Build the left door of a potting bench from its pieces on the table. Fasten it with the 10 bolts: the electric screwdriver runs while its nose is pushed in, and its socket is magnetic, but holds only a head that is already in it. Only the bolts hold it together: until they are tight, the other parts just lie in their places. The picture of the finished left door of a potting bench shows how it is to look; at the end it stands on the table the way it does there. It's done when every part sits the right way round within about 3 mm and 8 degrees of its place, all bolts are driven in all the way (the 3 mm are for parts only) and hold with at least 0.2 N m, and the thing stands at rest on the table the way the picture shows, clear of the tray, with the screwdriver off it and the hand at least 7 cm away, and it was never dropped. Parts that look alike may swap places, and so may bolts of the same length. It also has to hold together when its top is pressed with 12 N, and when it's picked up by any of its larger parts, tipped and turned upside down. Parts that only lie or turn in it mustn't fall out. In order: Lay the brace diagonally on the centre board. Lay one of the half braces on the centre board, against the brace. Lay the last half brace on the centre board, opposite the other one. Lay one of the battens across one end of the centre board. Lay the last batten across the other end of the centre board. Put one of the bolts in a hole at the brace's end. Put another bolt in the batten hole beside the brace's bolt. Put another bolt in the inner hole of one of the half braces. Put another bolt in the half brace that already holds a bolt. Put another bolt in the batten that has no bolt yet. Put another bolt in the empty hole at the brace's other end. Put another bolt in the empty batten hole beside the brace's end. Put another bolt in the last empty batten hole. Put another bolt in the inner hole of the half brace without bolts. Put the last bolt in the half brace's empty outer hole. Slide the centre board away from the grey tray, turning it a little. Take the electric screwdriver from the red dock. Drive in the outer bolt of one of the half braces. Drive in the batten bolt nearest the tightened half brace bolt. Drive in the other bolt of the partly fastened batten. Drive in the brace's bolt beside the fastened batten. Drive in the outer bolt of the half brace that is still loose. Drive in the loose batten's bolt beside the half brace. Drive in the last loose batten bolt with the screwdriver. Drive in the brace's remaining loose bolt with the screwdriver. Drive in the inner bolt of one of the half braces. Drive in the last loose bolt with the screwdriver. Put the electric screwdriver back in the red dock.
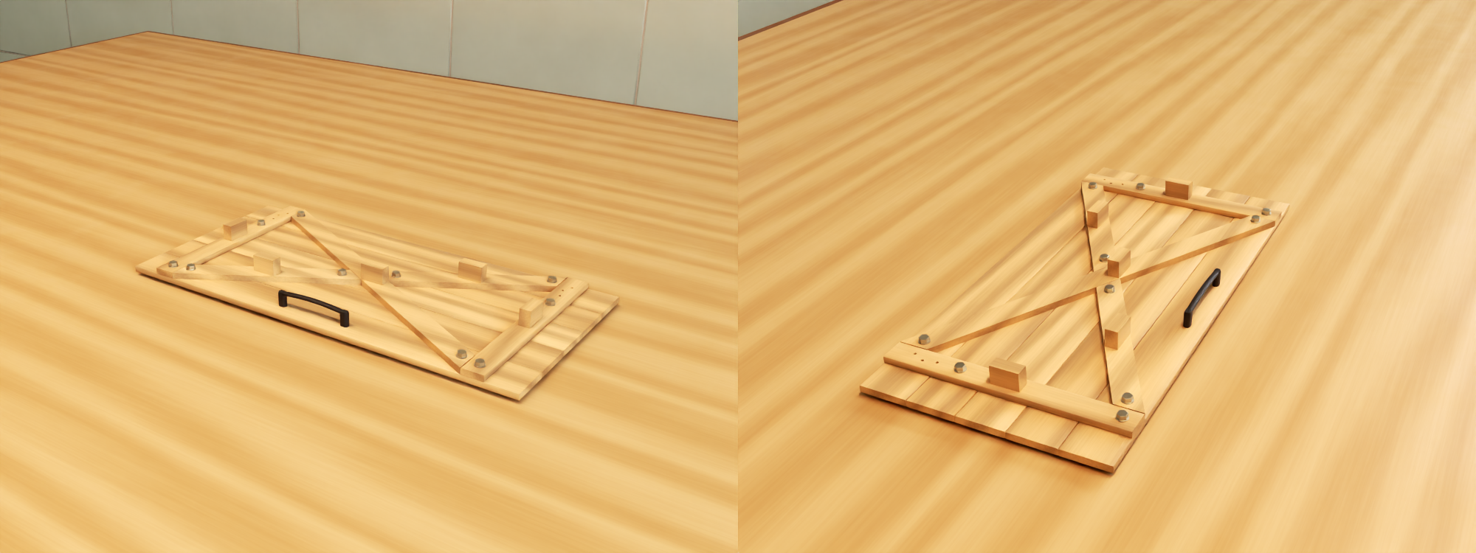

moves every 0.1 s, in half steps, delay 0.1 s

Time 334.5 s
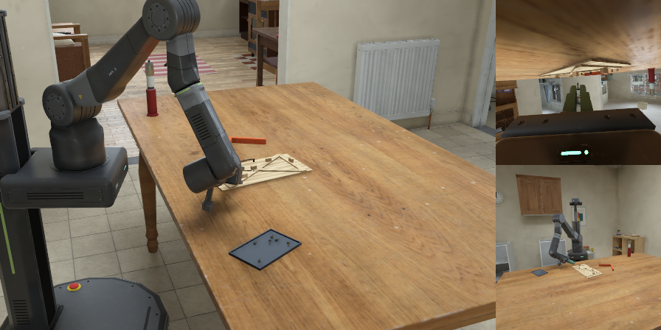C523 R491655596532534589406499534006e457542558

R499518503
hold
R498502501
hold
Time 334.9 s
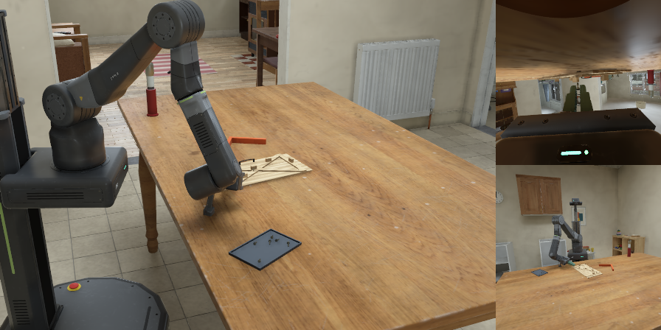C523 R491658596532533589406499534006e460546556

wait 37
R497500503
R493502504
R492504507
R496506506
R497508503
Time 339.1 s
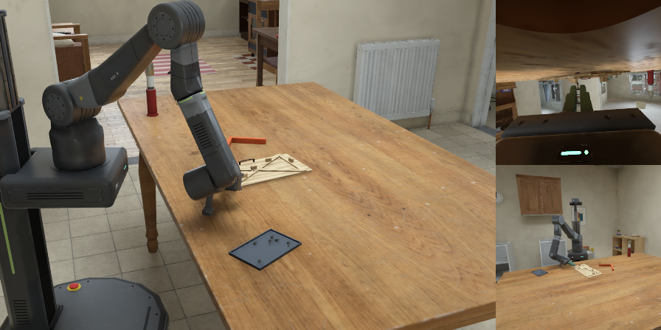C523 R490659597532533589406499534006e460546556

R499506503
R498504505
R499502503
R499500498
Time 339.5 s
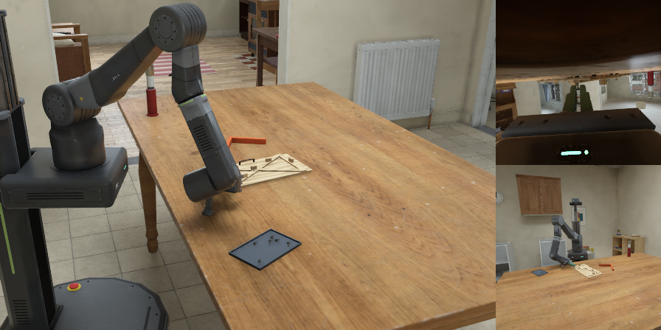C523 R490661597532533589406499534006e461548556

R501498497
R502498499
R501498504
R498500507
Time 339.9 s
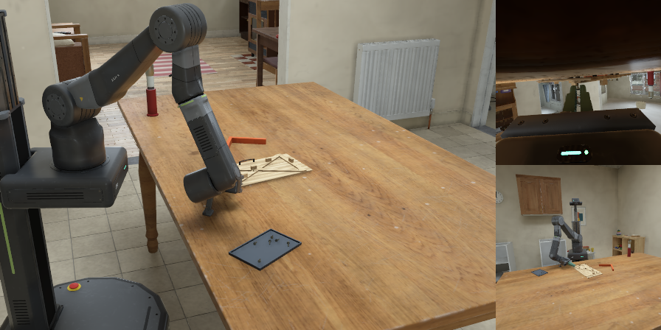C523 R491661597532533589406499534006e461548556

R495500504
R494500500
R497500499
R502502499
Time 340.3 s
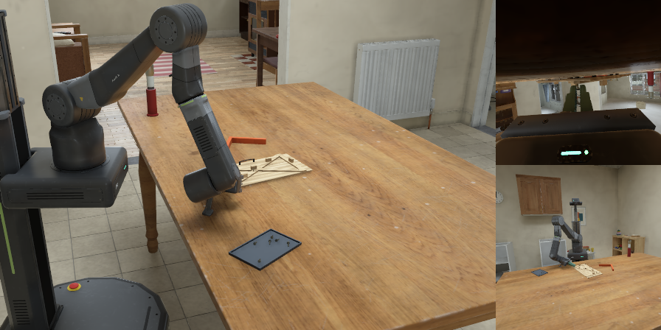C523 R490661597532533589406499534006e461548556

hold
R503500501
R499498503
R495500504
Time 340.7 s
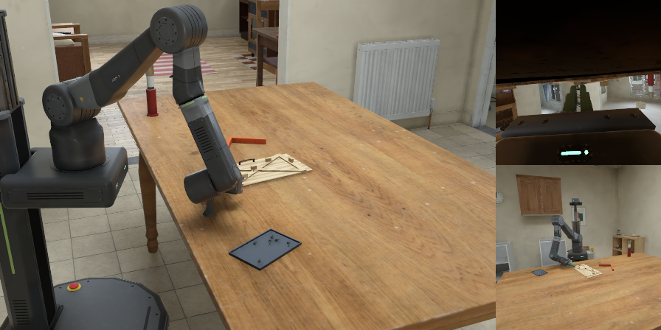C523 R491661597531533589406499534006e461549556

R494500502
R498500501
hold
hold
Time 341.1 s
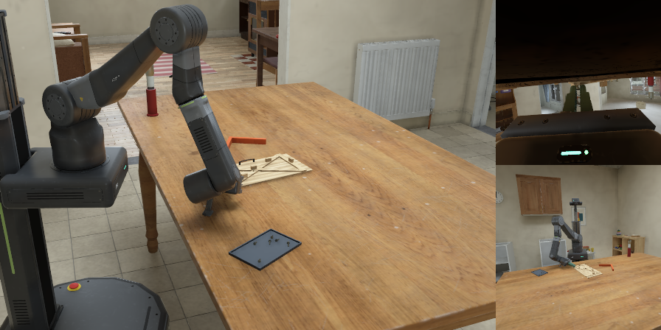C523 R491661597532533589406499534006e461549556

hold
hold
hold
hold
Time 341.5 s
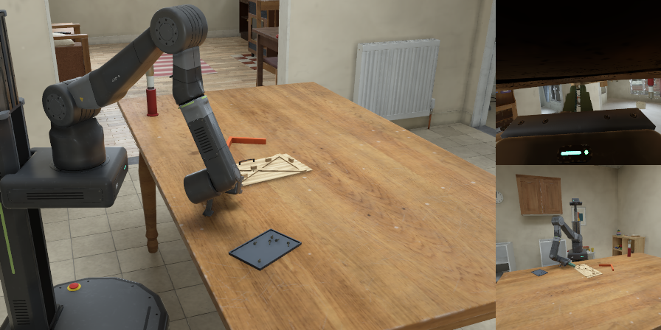C523 R491661597532533589406499534006e461549556

hold
R498500501500500500514
R498500501500500500504
hold
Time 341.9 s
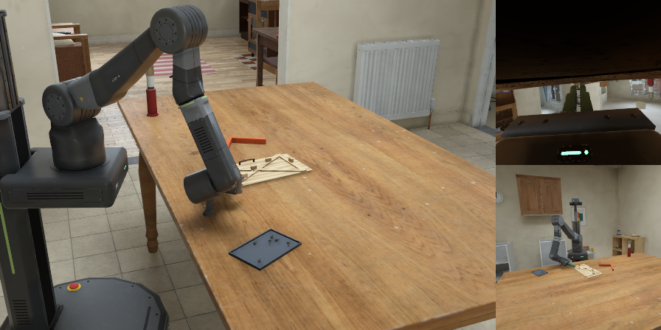C523 R491662597532533589406499534006e461549556

hold
hold
R499498503
hold
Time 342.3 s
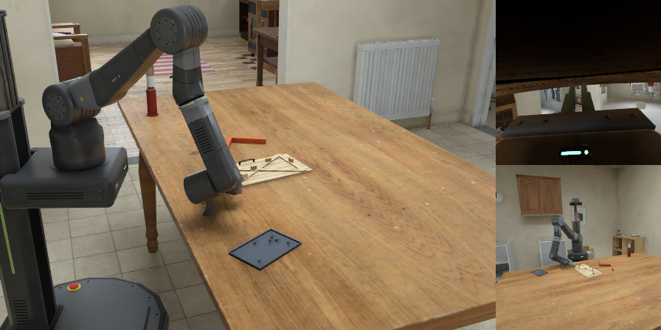C523 R491662597532533589406499534010e461549556

hold
hold
hold
hold
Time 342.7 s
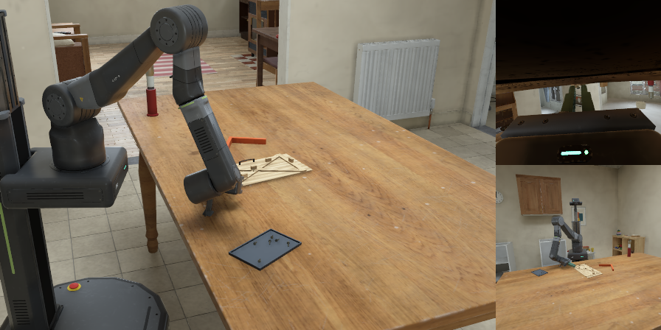C523 R491662597532533589406499534010e461549556

hold
hold
hold
hold
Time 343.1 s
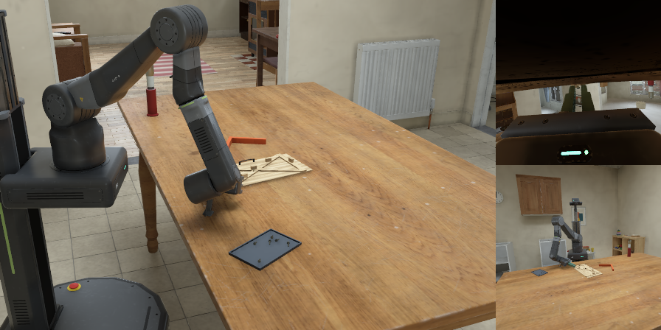C523 R491662597532533589406499534010e461549556

hold
hold
hold
hold
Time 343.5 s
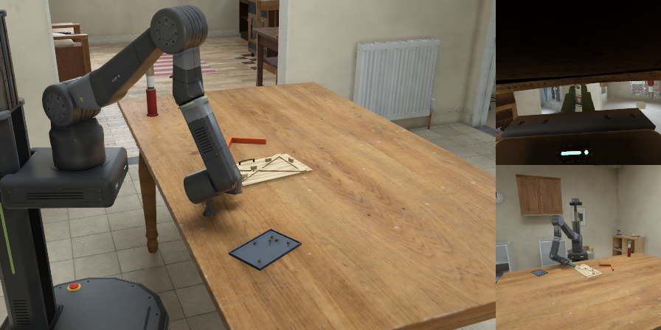C523 R491662597532533589406499534010e461549556

hold
hold
hold
hold
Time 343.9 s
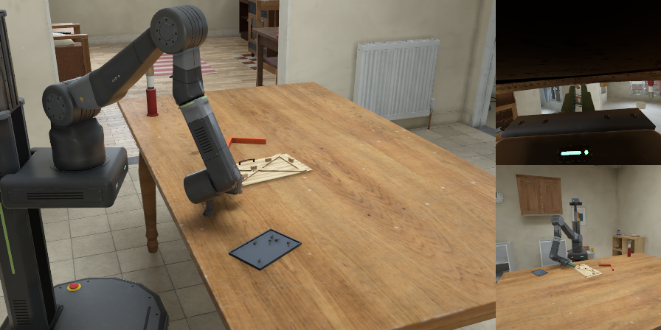C523 R491662597532533589406499534010e461549556

hold
hold
hold
hold
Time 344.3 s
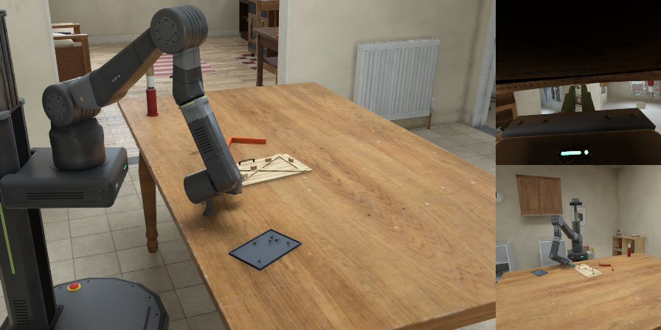C523 R491662597532533589406499534010e461549556

hold
hold
hold
hold
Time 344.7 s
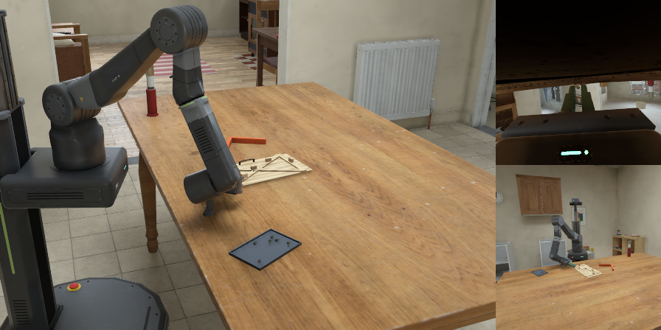C523 R491662597532533589406499534010e461549556

hold
hold
hold
hold
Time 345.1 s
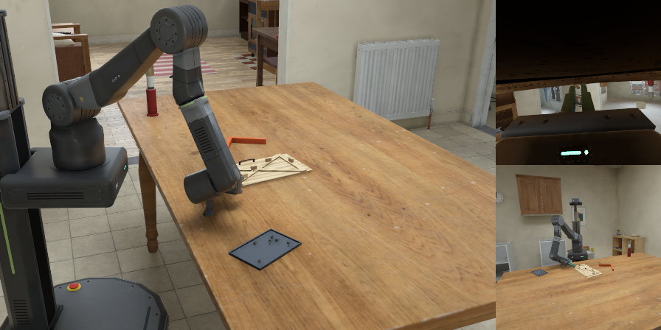C523 R491662597532533589406499534010e461549556

hold
hold
hold
hold
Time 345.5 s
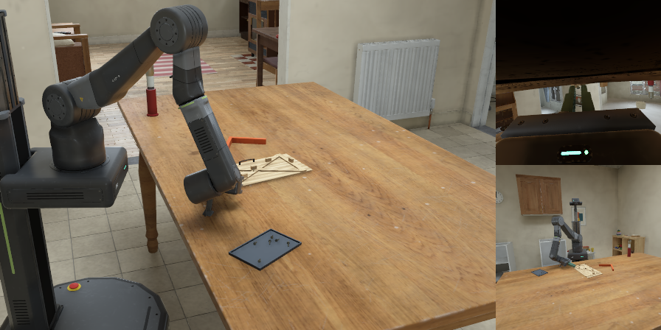C523 R491662597532533589406499534010e461549556

hold
hold
hold
hold
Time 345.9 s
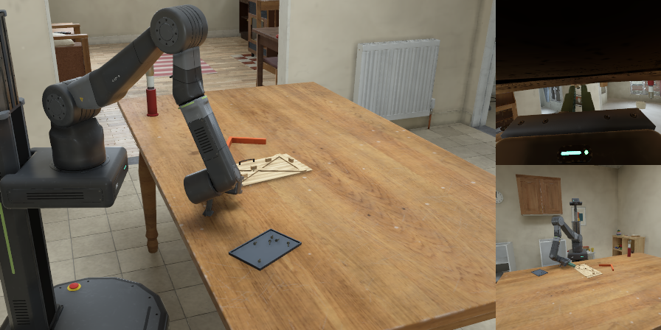C523 R491662597532533589406499534010e461549556

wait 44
R499494503
R499484503
R499470503
R497462499497498497500
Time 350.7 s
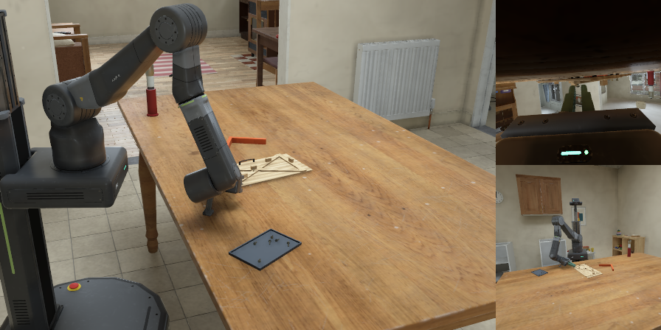C523 R491660597532533589406499534010e461548556

R497460492490496491500
R500466481483492482500
R502476470476486474500
R506488462469480466500
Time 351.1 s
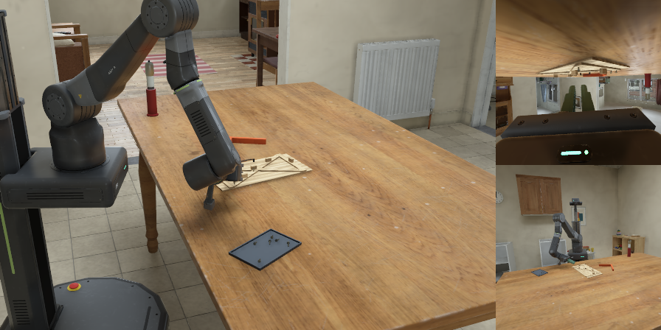C523 R491653595531537588405507531010e456539559

R507498458464476462500
R505502454464474462500
R507502451464472462500
R507502451462470462500
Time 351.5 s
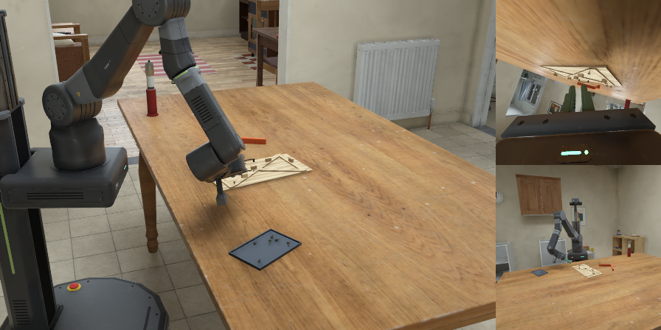C523 R492652586528550582408538509010e451534560

R509504453462468462500
R509504453462466464500
R509504451466464467500
R508502449466462467500
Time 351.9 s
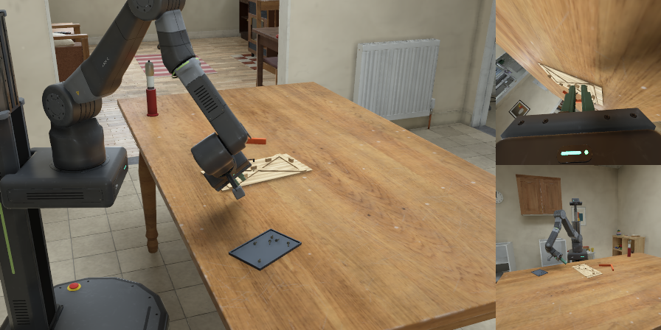C523 R494653574525564573424559475010e449531561

R505502447464462470500
R503502448465460472500
R505502452468458473500
R507502453468456473500
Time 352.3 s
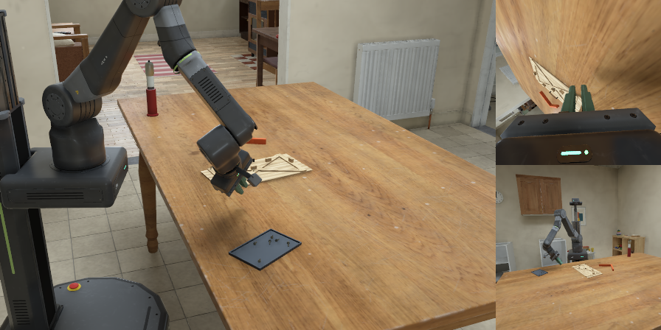C523 R496654563521576562451563440010e447529561

R507502453466454476500
R507502453467454477500
R507504453470452479500
R503504453471452482500
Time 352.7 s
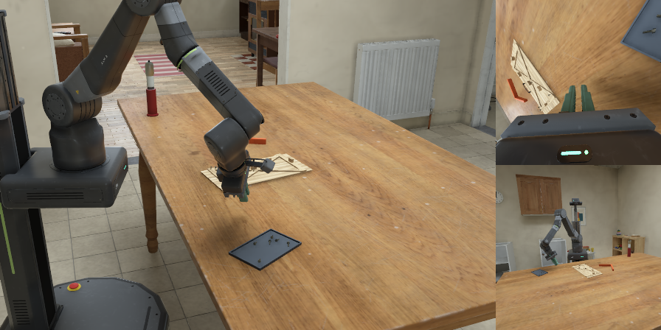C523 R498654552517585549487551415010e447529562

R502502451470450485500
R502500451470448485500
R504500450472448486500
R506500449473448490500
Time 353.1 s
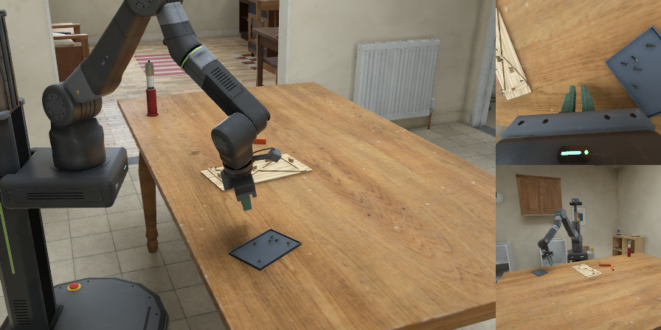C523 R500655541512593535526531409010e448529562

R507502451474448492500
R507502453475446494500
R505500452475444496500
R504500450475444496500
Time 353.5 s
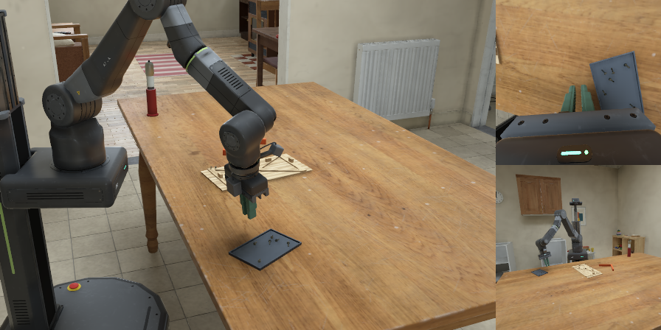C523 R502655530507598521562512423010e450531562

R506500449476446498500
R505504454477450501500
R506510462482458502500
R506518473488470502500
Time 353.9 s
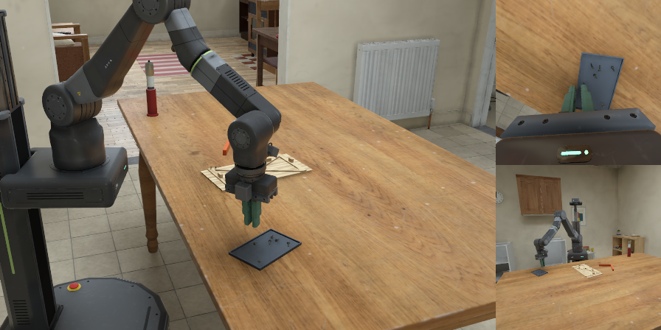C523 R503656519503600505588500453010e452534561

R503524484492482501500
R500524494496492499500
R499518498
R497512499
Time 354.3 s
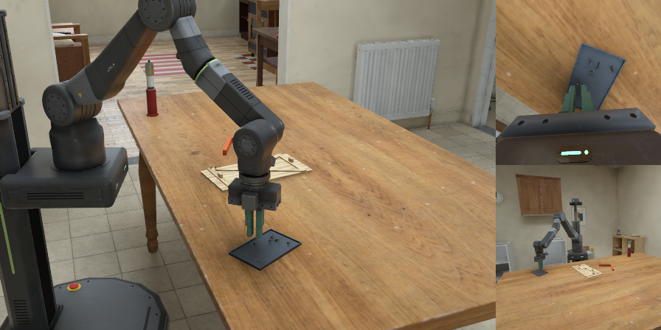C523 R505661515502600499594498467010e455537560

hold
hold
hold
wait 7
R499500503498502501500
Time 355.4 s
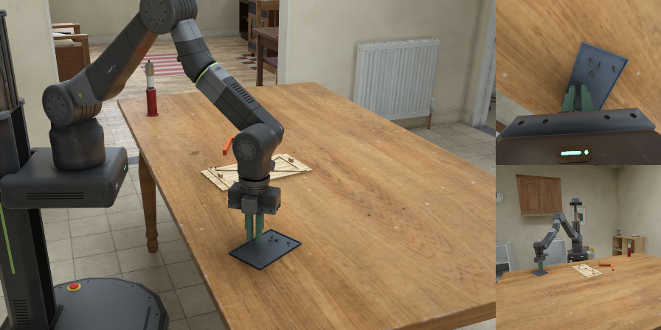C523 R505662514502600499594498467010e455538560

R497506503498506501500
R498510505500508500500
R497514503500510500500
R499512503
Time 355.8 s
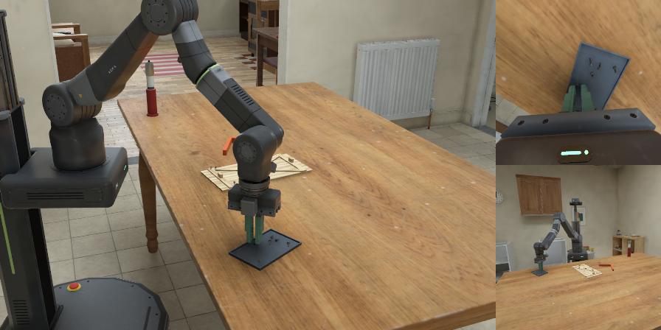C523 R504664515501600499593498463010e456539560

R498510501
R498506501
R498504501
hold
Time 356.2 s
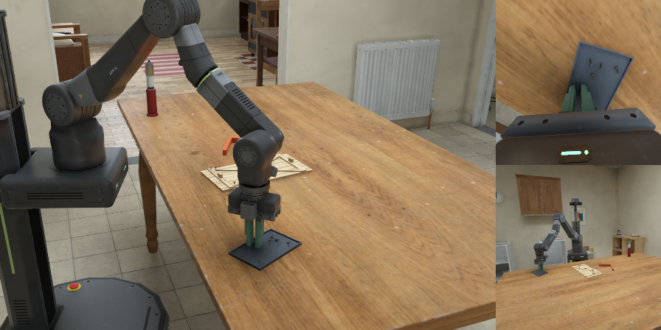C523 R504666515501600499592498461010e457541559

R498500501
R498500501500502500490
hold
hold
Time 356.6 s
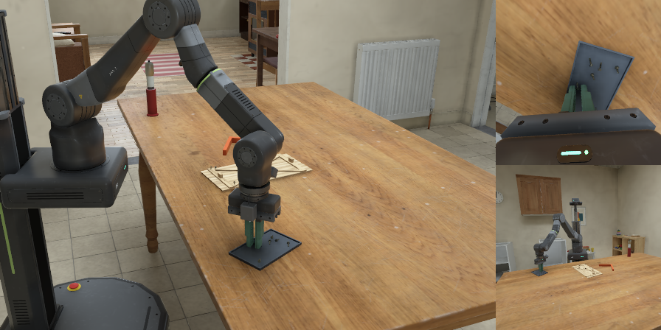C523 R504667515501600499592498460010e457541559

hold
hold
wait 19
R499496503
R499488503
